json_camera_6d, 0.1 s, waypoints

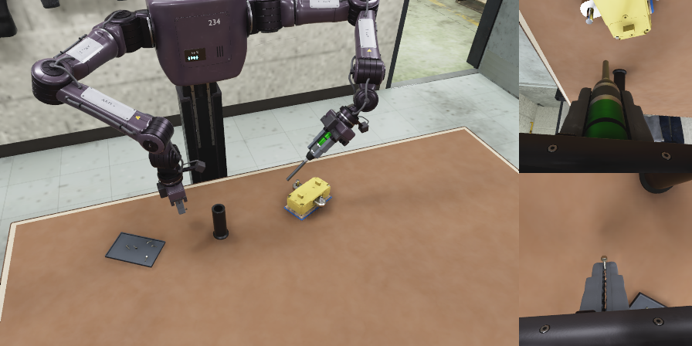R -237 108 1263, 9 74 67, 35 60 -72, 2. L 168 -69 1265, -66 69 31, 30 62 -73, 29. Base. Camera 1736, -1 -76 -65
{"right": {"position": [-0.237, 0.108, 1.263], "rotation": [0.933, -0.295, 0.208, 0.351, 0.604, -0.716], "gripper": 0.002}, "left": {"position": [0.168, -0.069, 1.265], "rotation": [0.691, 0.381, 0.614, 0.305, 0.617, -0.726], "gripper": 0.029}, "base": [0.000, 0.000, 0.000]}

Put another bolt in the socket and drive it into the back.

{"right": {"position": [-0.168, 0.086, 1.277], "rotation": [0.929, -0.334, 0.157, 0.339, 0.606, -0.719], "gripper": 0.000}, "left": {"position": [0.152, -0.059, 1.271], "rotation": [0.536, 0.517, 0.667, 0.312, 0.613, -0.726], "gripper": 0.000}, "base": [0.000, 0.000, 0.000]}
